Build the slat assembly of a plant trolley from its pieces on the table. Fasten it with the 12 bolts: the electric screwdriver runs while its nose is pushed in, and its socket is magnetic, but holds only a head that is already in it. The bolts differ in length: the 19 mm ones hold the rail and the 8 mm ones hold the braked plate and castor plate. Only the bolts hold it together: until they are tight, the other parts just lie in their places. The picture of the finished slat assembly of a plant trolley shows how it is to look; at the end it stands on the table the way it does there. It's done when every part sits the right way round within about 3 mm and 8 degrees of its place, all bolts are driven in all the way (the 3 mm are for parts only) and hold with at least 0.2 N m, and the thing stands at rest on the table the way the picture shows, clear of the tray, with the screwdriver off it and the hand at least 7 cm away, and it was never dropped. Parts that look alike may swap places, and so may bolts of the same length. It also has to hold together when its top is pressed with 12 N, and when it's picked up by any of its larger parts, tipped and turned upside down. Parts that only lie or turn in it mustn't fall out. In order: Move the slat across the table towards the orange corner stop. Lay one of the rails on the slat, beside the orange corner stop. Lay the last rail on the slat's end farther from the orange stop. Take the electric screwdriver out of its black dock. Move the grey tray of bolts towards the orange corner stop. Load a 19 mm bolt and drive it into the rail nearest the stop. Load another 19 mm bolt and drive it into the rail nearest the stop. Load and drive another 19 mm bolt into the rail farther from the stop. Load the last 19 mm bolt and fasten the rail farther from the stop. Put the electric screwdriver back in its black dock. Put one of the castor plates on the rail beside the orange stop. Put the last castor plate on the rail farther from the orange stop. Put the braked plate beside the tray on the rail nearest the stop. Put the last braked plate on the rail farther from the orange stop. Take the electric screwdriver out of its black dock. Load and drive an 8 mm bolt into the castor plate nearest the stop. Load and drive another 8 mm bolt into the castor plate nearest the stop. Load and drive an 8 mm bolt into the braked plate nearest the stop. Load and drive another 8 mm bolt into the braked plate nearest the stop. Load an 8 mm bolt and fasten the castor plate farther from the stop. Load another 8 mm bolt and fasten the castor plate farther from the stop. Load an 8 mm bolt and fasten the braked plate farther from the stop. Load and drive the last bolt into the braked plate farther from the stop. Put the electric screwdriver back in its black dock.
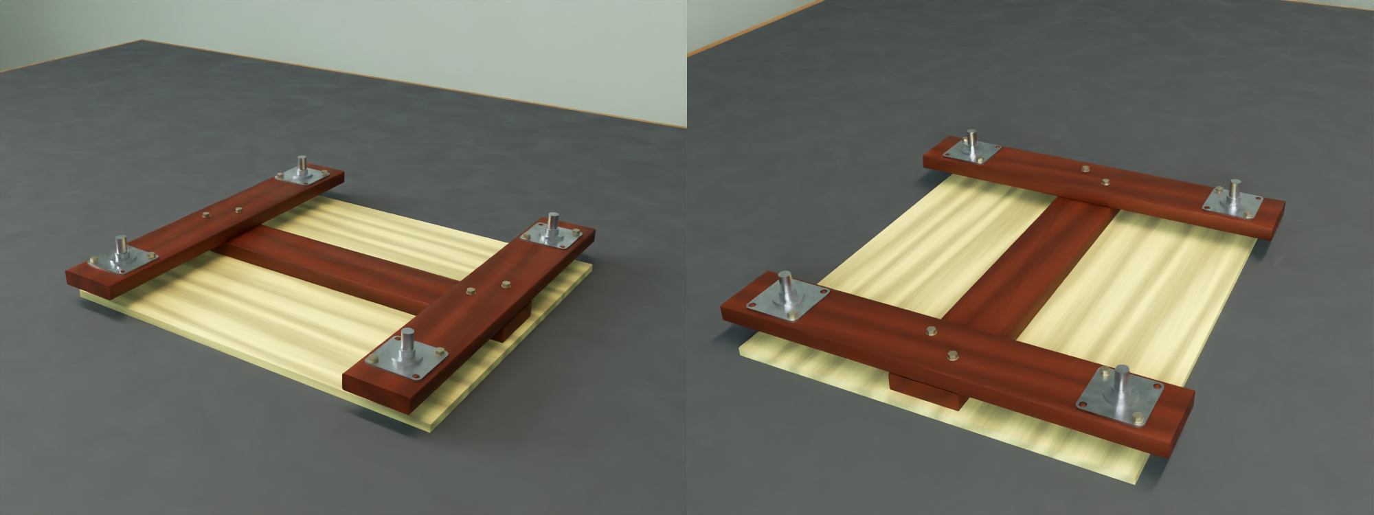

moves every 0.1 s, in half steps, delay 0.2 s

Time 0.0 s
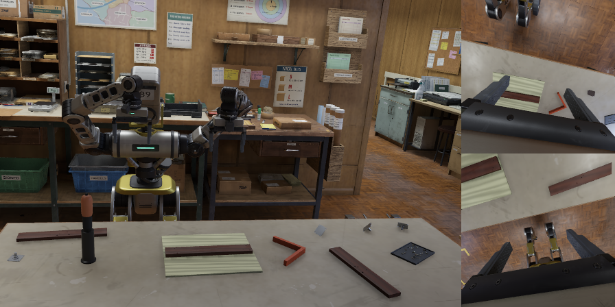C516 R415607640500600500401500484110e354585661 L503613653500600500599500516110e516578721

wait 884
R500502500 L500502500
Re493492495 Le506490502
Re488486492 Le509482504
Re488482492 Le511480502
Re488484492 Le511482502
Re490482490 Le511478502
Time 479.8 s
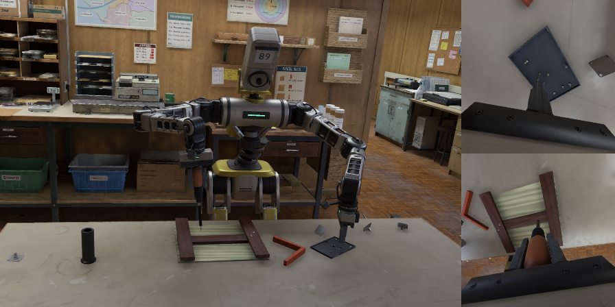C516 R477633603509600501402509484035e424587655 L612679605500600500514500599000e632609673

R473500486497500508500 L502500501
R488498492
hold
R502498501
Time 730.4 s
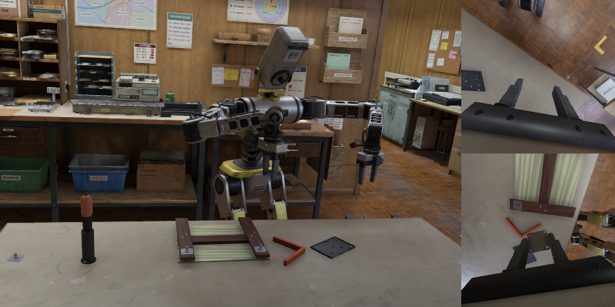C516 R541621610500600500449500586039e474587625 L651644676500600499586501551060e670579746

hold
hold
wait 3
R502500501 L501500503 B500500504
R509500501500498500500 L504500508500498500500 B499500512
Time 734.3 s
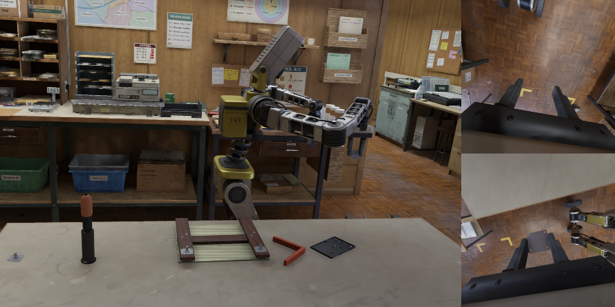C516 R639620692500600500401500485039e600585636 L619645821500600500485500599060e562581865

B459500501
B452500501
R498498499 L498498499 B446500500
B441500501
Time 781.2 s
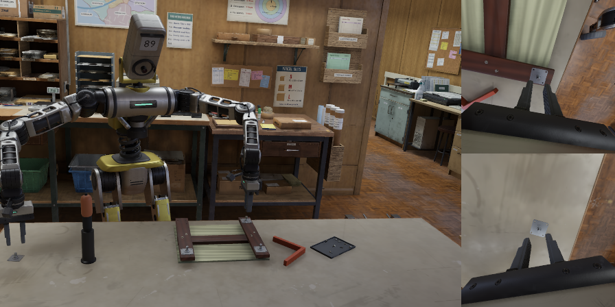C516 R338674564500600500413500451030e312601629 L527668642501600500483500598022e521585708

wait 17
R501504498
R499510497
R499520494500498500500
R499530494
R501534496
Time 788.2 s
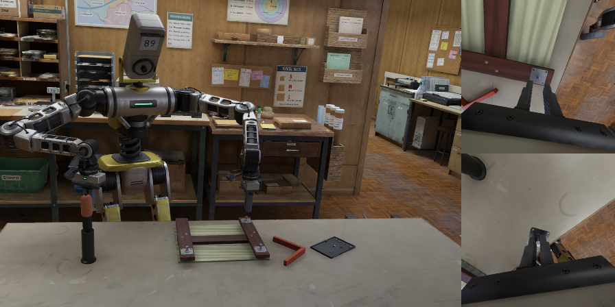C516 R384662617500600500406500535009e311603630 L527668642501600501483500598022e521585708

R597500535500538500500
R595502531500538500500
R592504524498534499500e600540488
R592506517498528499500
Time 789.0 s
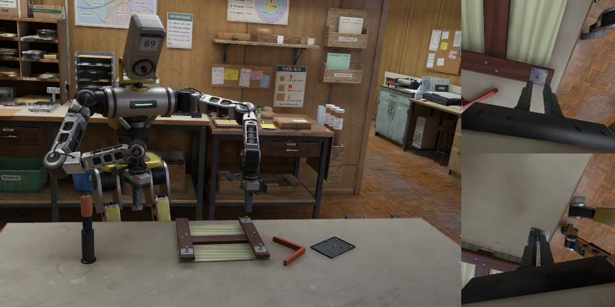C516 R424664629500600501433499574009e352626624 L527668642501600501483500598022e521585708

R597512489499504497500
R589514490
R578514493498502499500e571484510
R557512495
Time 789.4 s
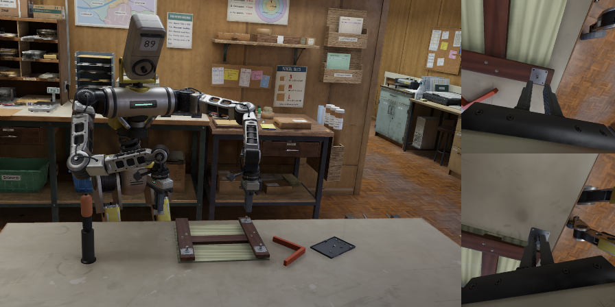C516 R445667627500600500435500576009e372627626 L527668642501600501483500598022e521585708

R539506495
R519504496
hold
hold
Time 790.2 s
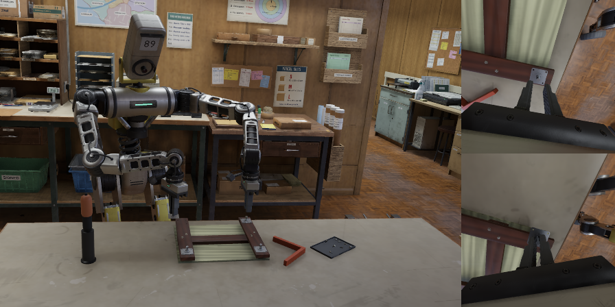C516 R457669626500600500436500577009e385624628 L527668642501600501483500598022e521585708

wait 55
R503502502
R511504505
R519510511
R530516516
R531522519
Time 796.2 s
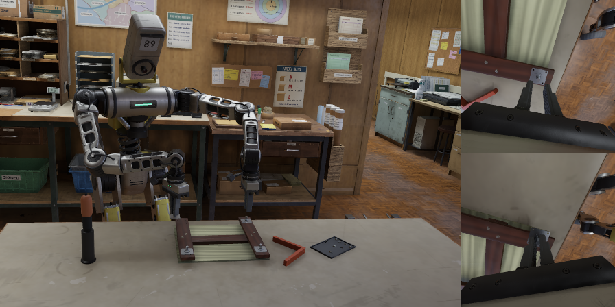C516 R458670627500600500436500577009e386624629 L527668642501600501483500598022e521585708

R528522516
R519520511499500497500
R510516507
R503514502
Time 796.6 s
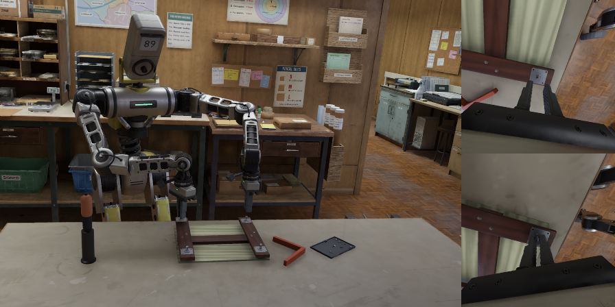C516 R464675631500600500436500577009e392624632 L527668642501600501483500598022e521585708

R501510498
R499510497
hold
R499512497
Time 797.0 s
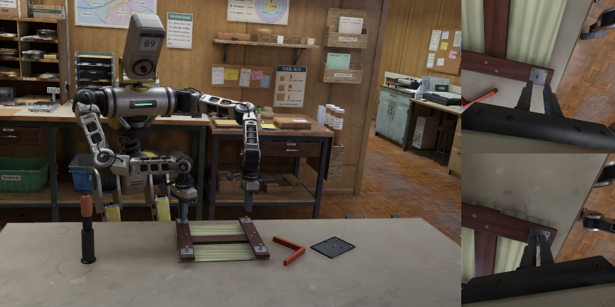C516 R465676631501600500436501577009e392625633 L527668642501600500483500598022e521585708

hold
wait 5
R499510494
R497506493
hold
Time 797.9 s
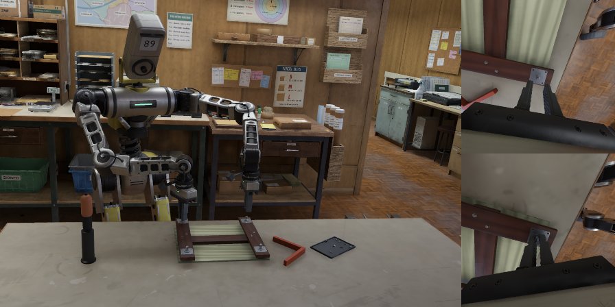C516 R465676631501600500436501577009e392625633 L527668642501600500483500598022e521585708

R497510493
R496512495
hold
hold
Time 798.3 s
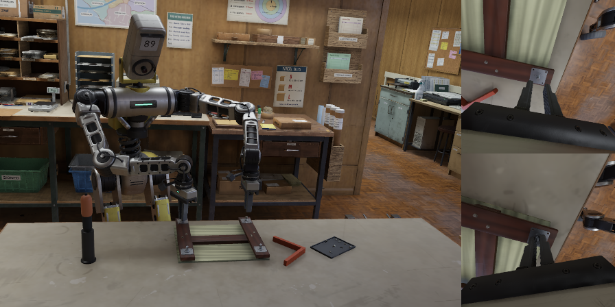C516 R465676631501600500436501577009e392625633 L527668642501600500483500598022e521585708

hold
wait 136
R493510495
R493506495
R493508495
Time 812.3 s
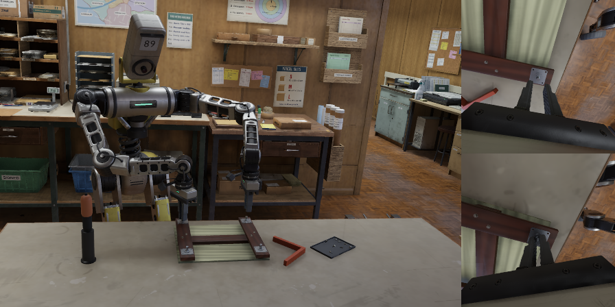C516 R465676631502600500436501577009e392625633 L527668642501600500483500598022e521585708

R497510498
hold
hold
hold
hold
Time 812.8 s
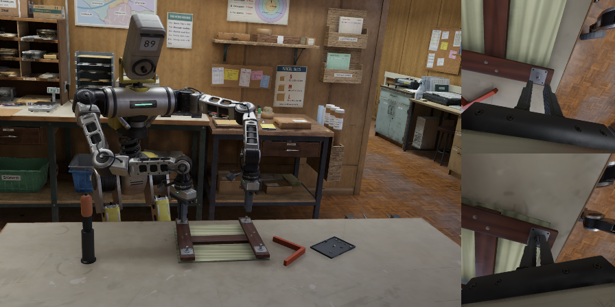C516 R465677630502600500436501577009e392625633 L527668642501600500483500598022e521585708

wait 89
R497508498499502502514
R497508498499502502513
hold
hold
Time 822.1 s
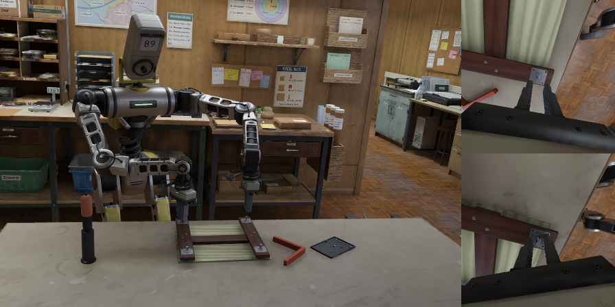C516 R464678630501600499437501577023e392625633 L527668642501600501483500598022e521585708

R500498500
R499490497
R498480496500498500503
R495466497500496500500
R490452493500492500512
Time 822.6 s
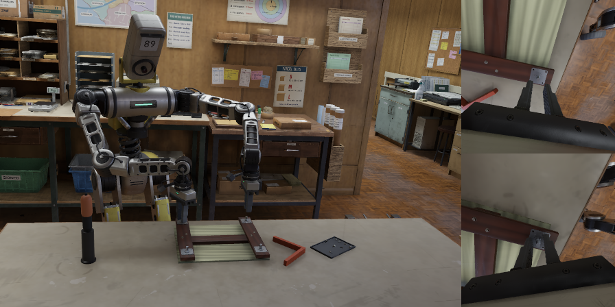C516 R464677630501600499437501577022e392625633 L527668642500600501483500598022e521585708

R481436482502484501500e487472469
R471428471502476501513
R459424460500470500500
R450424456500464500512e456454451
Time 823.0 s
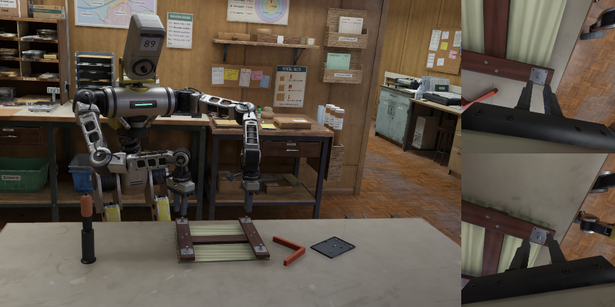C516 R462667628501600500432501573034e390622629 L527668642500600500483500598022e521585708

R447424454500460500500e448430441
R446426451502460501505e446420444
R447430450501458503500e448420452
R447432447501456503500e449428465
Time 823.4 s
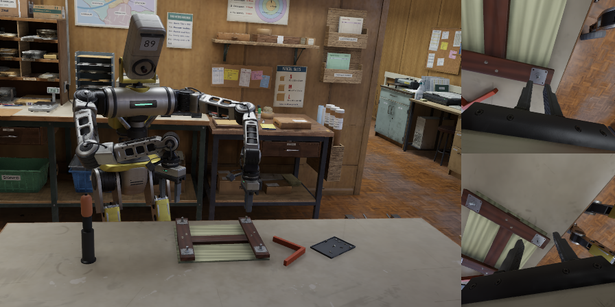C516 R452651619501600499415501553059e381611619 L527668642500600501483500598022e521585708

R442434443502454501500e441434472
R435438439500452500500e437440479
R435448436500450500500
R437452436502448501500
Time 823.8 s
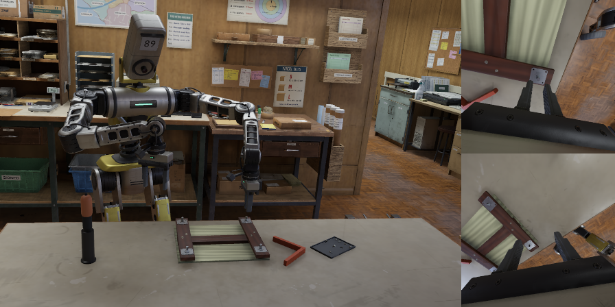C516 R440636608501600500403501523064e369596610 L527668642500600500483500598022e521585708

R434460433502448501500
R425466432499448502500
R421472431499450502500
R421476431500456500500e446478504
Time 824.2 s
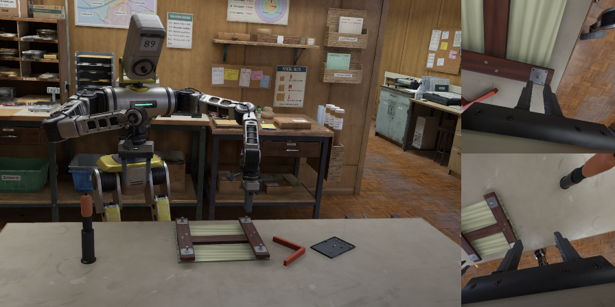C516 R426625594501600501401501486064e357588608 L527668642500600500483500598022e521585708

R420490429500466500500
R420502429499478502500
R430512433499488502500
R443514442500492500500
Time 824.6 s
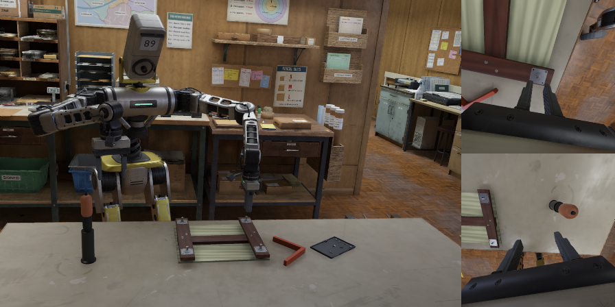C516 R409620579501600501411501455064e346584609 L527668642500600500483500598022e521585708

R462512460
R476508474499498502500
hold
hold
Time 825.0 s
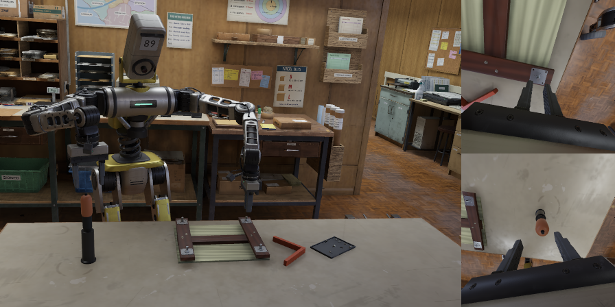C516 R396623567501600501414501449064e341584610 L527668642501600501483500598022e521585708

R500500500
hold
hold
hold
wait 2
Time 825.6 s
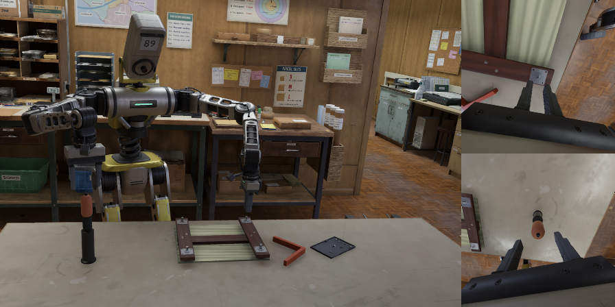C516 R395623565500600500414500449064e341585610 L527668642501600501483500598022e521585708

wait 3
R500504500
R502512501500500500503
R501526498
R501538498498500499495
R500548500
R499556502500500500491
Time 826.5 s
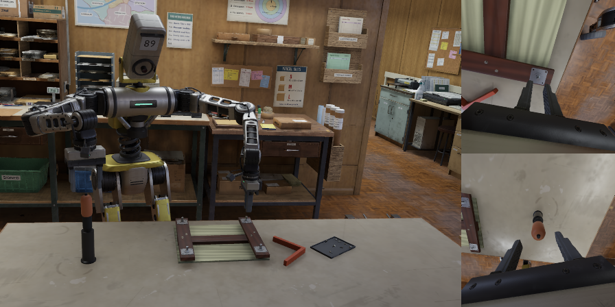C516 R395626565500600500414500449067e341586610 L527668642501600501483500598022e521585708

R496560502
R496560502500500500496
R497554501e495514504
R501544498
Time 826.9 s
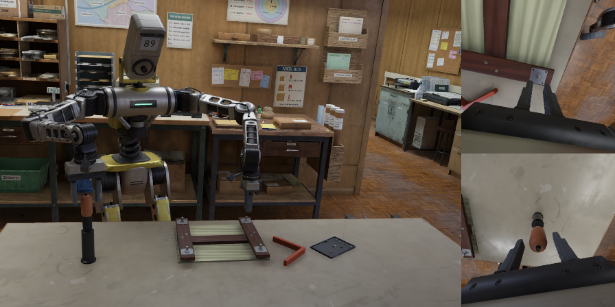C516 R395638565500600500414500449058e340590611 L527668642500600501483500598022e521585708

R503532499
R502524501500500500496
R500514500
R500508500
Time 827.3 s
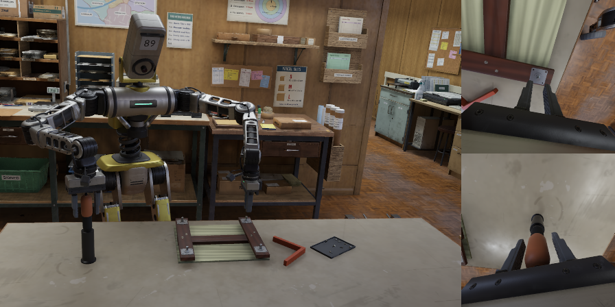C516 R395647565500600500414500449054e340593612 L527668642501600501483500598022e521585708

hold
hold
R500502500500500500475
hold
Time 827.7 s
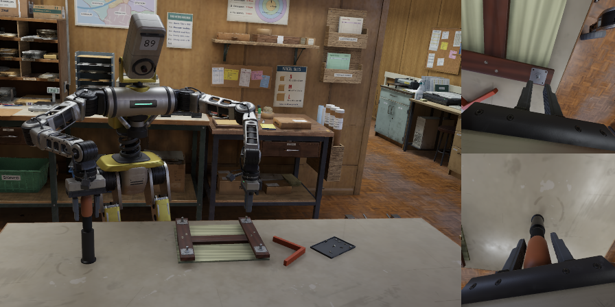C516 R395649565500600500414500449050e340594612 L527668642501600501483500598022e521585708

hold
hold
R497502498500500500490
hold
hold
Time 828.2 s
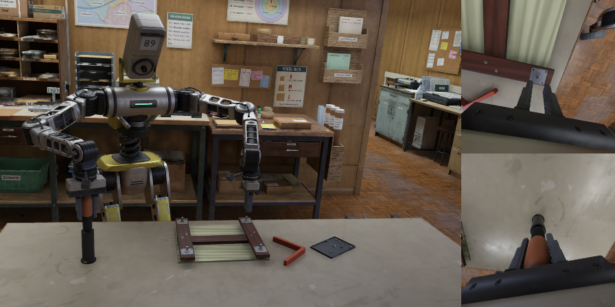C516 R395649565500600500414500449034e340594612 L527668642500600500483500598022e521585708

hold
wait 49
R498500499 L497498501500504500500
R498496499 L494492501500512500500
R498486499 L493484500500524500497
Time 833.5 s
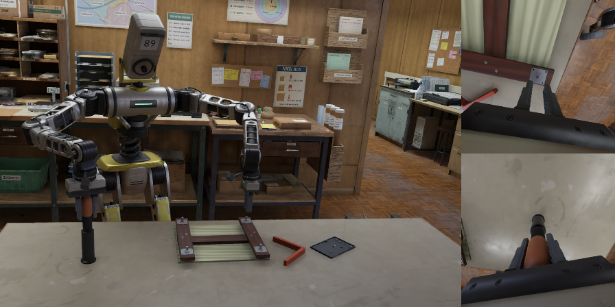C516 R395649565501600500414501449034e340594612 L527668642500600500483500598022e521585708

R499470497 L488474499499540502507
R501450498 L480464501499558502496
R503434499 L472456502500572500500
R500426500 L469452503500580500494
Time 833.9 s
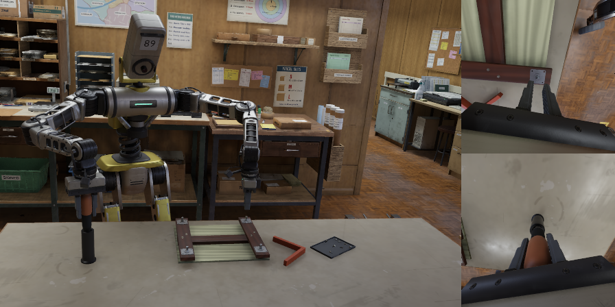C516 R395647565500600500414500449034e339593612 L526665642500600500500500600019e522583709

R499422502 L471450504502584501500
R501422506 L475454505502580501500
R508426510 L478460504500568500500e503476507
R517436521 L482468505500554500500
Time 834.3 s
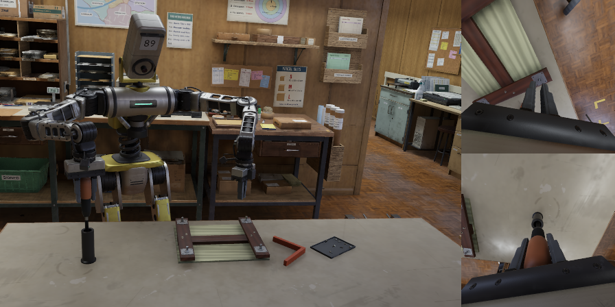C516 R395632565500600500414500449034e340588611 L519655642500600500555500584011e523579711

R528450536 L489478502500536500500
R540468554 L493490503502520501503
R553478568e512486496 L497494501499508502500
R561486578e518482495 L500498500499502502495
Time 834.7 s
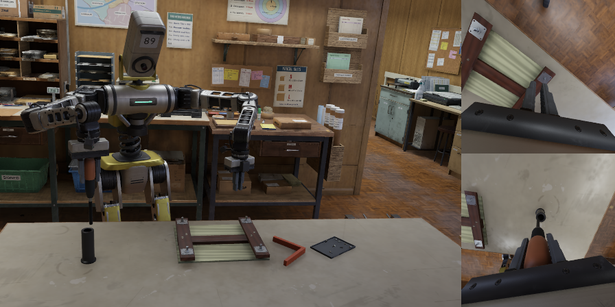C516 R398619570500600500414500449034e341583610 L516648643500600500584500555011e524575713

R564488580e523476494 L500500500500500500500
R565492583
R563492584e538488494
R564492587e542480495
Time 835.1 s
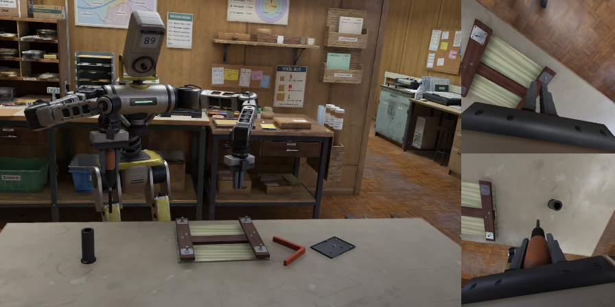C516 R410616585500600500414500449034e345579609 L515647643500600500586501551008e524575713

R567492587e548470497 Le499504502
R567494587
R566494588e564488502
R561492588 Le500502500
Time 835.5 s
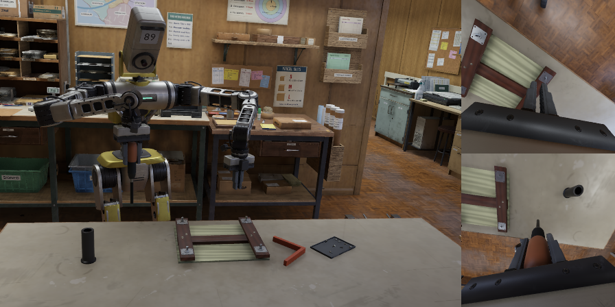C516 R424614604500600500414500449034e354575608 L515646643500600500586500551008e524574713

R562488583e571486510
R563492582 Le501506503
R566486581e579480520
R561492578 Le502506501
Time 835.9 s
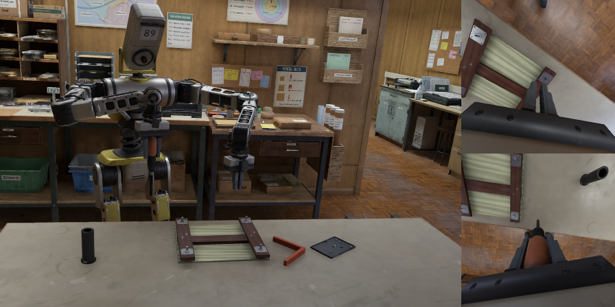C516 R438613622500600500414500449034e369574609 L515647643500600500586500551008e523574713

R558490568e568482527
R545496555 Le502508501
R531492536e534486521
R514498522 Le502508501
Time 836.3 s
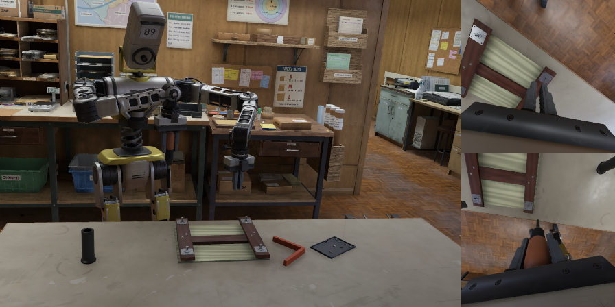C516 R451612639500600500414500449034e386571613 L515647643500600500586500551008e523574713

R506494509e506492509
Le502508501
Re497492505
Le502508501
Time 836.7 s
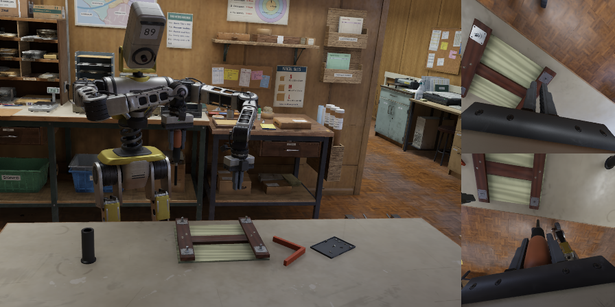C516 R456611644500600500414500449034e391570615 L515647643500600500586500552008e523574713

Re497492505
Le502506501
Re498492506
Le502508501
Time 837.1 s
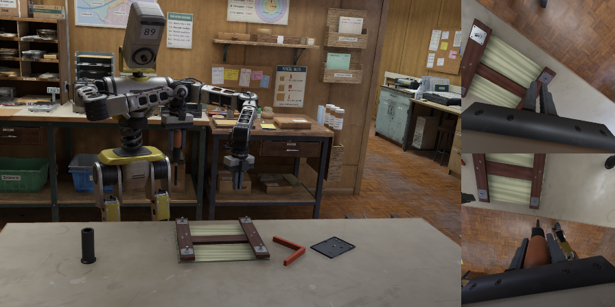C516 R456611644500600500414500449034e391570615 L515647643500600500586500552008e523574713

Re497492505
Le502508501
Re498492506
Le502508501
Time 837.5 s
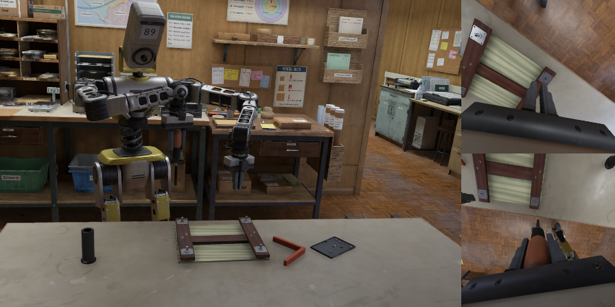C516 R456611644500600500414500449034e391570615 L515647643500600500586500552008e523574713

Re497492505
Le502508501
Re498492506
Le502506501
